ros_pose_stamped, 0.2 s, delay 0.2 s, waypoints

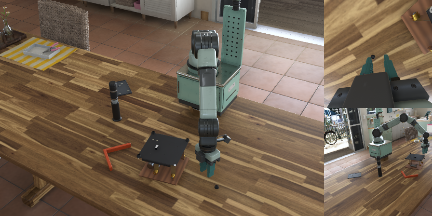R 503 266 96, 0 0 -100, -33 -94 0, 31. Camera 1577 808 1263, -67 -47 -58, -55 83 -4
pose: {position: {x: 0.5032, y: 0.2659, z: 0.0958}, orientation: {x: -0.986, y: 0.167, z: 0.000, w: 0.002}}
gripper: {position: 0.0314}

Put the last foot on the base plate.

pose: {position: {x: 0.4906, y: 0.2972, z: 0.0458}, orientation: {x: -0.976, y: 0.216, z: -0.001, w: 0.004}}
